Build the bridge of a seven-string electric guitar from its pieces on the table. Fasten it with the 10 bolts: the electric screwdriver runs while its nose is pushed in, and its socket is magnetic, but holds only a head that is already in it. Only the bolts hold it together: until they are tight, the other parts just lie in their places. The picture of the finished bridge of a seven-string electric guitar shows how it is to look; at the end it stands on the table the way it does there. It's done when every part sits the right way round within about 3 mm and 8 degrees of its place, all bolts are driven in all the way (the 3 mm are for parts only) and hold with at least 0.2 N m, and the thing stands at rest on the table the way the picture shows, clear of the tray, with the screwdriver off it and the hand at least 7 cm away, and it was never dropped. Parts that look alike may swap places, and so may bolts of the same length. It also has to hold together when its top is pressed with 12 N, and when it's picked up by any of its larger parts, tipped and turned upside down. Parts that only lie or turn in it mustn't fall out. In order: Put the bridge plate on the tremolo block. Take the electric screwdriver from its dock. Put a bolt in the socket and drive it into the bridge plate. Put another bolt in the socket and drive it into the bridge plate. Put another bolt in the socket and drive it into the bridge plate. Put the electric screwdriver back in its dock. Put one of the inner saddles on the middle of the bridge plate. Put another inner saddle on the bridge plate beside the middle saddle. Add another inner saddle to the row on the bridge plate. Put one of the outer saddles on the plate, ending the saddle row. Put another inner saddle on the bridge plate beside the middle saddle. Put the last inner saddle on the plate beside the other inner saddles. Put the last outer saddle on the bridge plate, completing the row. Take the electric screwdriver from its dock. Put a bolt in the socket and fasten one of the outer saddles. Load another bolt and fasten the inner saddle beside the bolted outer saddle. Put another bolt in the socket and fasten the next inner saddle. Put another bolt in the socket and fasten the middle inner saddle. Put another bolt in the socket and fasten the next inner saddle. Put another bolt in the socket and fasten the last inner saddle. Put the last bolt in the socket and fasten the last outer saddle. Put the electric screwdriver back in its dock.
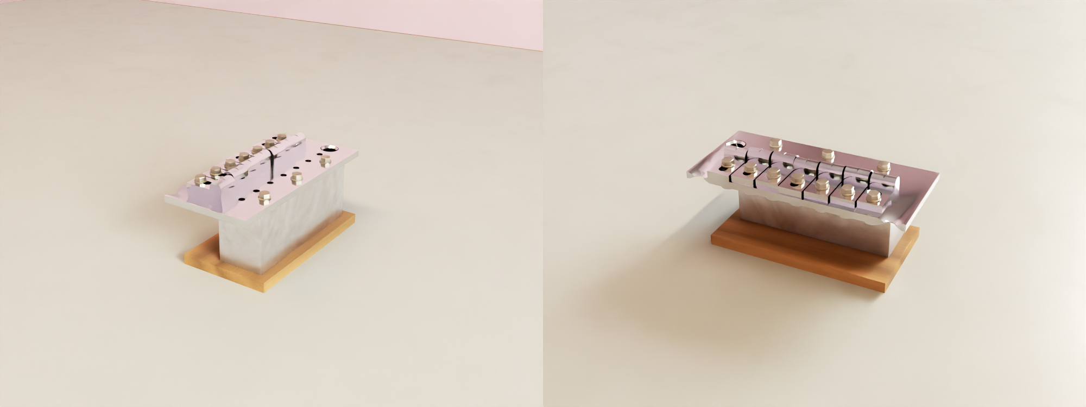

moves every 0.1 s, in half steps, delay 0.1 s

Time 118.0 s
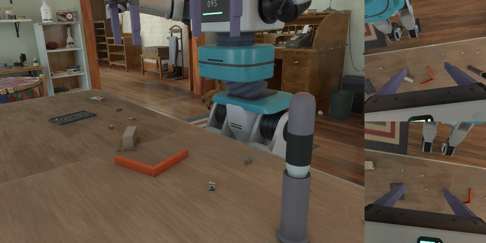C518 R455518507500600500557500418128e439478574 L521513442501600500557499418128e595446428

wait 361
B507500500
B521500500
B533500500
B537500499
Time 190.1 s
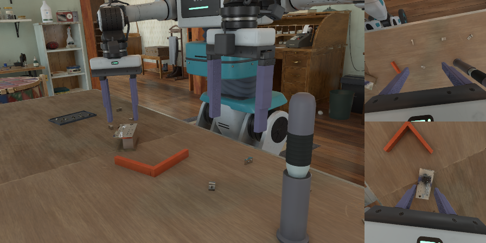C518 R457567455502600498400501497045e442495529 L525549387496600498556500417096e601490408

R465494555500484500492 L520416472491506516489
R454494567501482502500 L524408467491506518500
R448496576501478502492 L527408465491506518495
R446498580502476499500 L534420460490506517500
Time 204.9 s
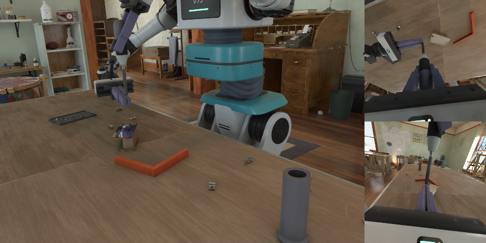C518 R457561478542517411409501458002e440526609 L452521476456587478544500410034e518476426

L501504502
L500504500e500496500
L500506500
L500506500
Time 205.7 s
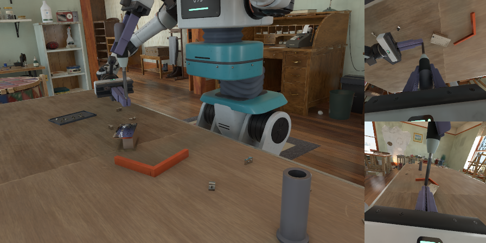C518 R457561479543517411410501457002e440525608 L452523476455587478544500410034e518476425

hold
hold
hold
L501502502
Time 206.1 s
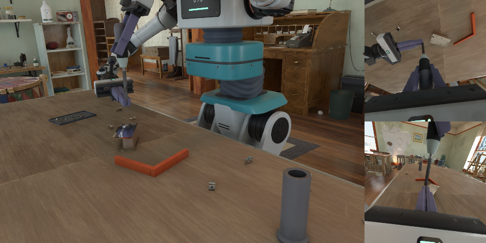C518 R457561478543517411410501457002e440525608 L452523476456587477544499410034e518476425

L501498502
hold
L499500503
hold
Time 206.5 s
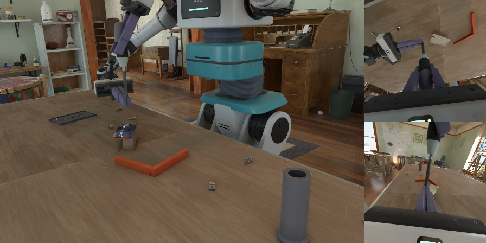C518 R457561478543516411410501457002e440526608 L452523476456587477544499410034e518476426

hold
hold
L500500500
hold
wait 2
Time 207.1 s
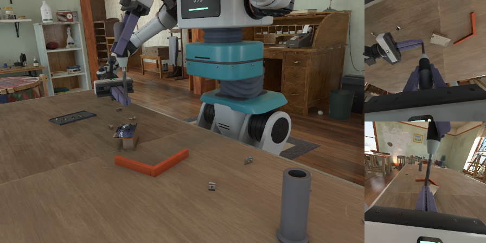C518 R457561478543516411410501457002e440526608 L452523476456587478544499410034e518476426

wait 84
R500500500500500500514
R500500500500500500511
hold
hold
hold
hold
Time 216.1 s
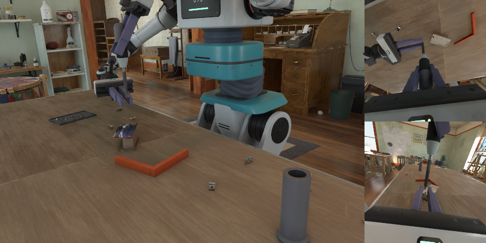C518 R457561478543516411410501457014e440526608 L452523476456587478544500410034e518476425

hold
hold
R501500502
R499498506
R493498512502502499500 L500494500
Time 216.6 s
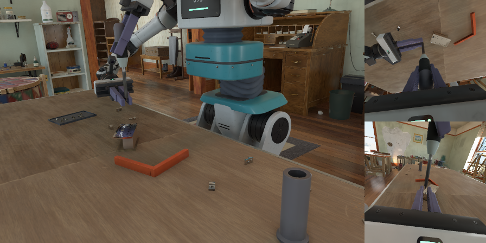C518 R457561479543516411410501457013e440526608 L452523476456587478544500410034e518476425

R488496518505502497500 L499490498
R481496525510504490500 L499486496
R470500535522506483500 L500488486501498497500
R461502543535510474504 L500490471499496496500
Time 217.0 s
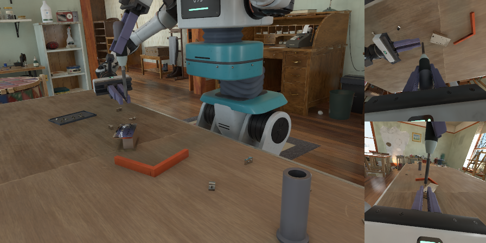C518 R453560483541520411409508459013e439520613 L452521475456587478544500410034e518475425

R453504551550518464500 L499494455498494494500
R447508558557526456500 L500502442497494492500
R444510557562532453500 L499516428499492491500
R443512555564536452500 L499526421500490490500
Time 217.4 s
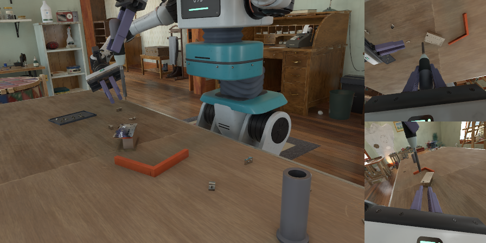C518 R444561493537538416411540479017e437508617 L452521466461589476547496412034e521476422

R442512554565542453500 L500530418499490488500
R440512555565550456500 L503530423498490489500e524510482
R440510555565556461500e491450494 L503534433499490491500
R440508558565562463503 L503536445500492493500
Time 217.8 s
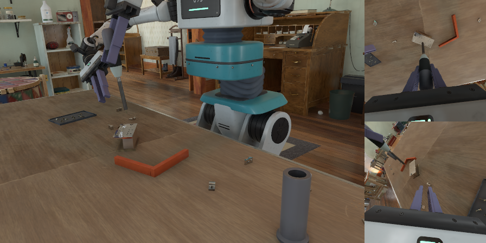C518 R432563505531564430432567531017e436496619 L452527449470592473553492416034e527479417

R440506558562568467500 L503534462498494494500
R441508559560574471500 L504530478
R439512556558578478500 L502518492499498498500
R440518550554580483495e481468462 L502508499
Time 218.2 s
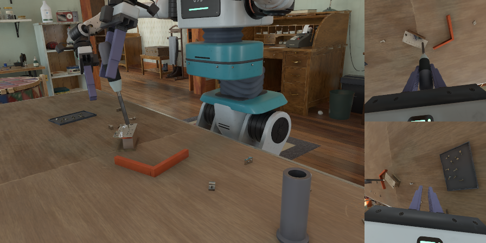C518 R416565519518588456486547587020e433486615 L452536439476593471557489418034e529483415

R445526547549580491500
R451534545548580496500 L501500502
R461542539540574499505 L500500500
R469544529533564502500e484490448
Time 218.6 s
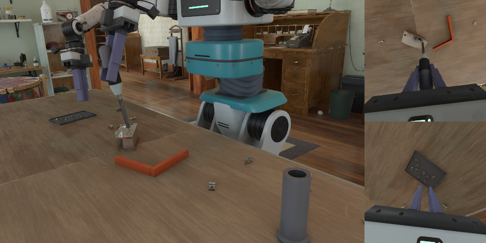C518 R404571529506598484544512589015e429481605 L452537439476593471557489419034e529483415

R480542521525548505500
R485530513516534506500e491508470
R493522507509520503500
R496516505e497516495
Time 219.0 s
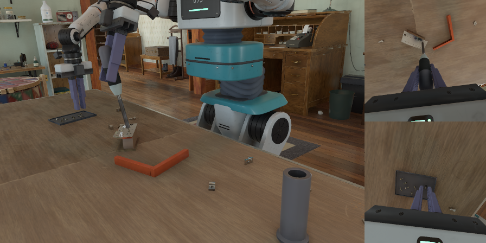C518 R399579533500600499571501571015e427482597 L452537439476593471557489418034e529484415

hold
hold
R500500500
hold
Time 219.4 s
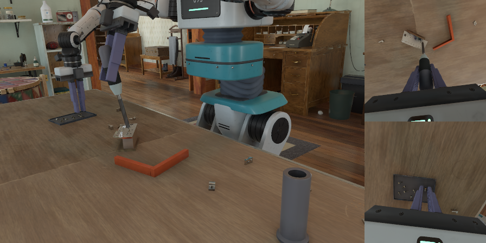C518 R399581533500600500572500570015e426483597 L452537439476593471557489418034e529483415

hold
hold
R500500500500502500500
hold
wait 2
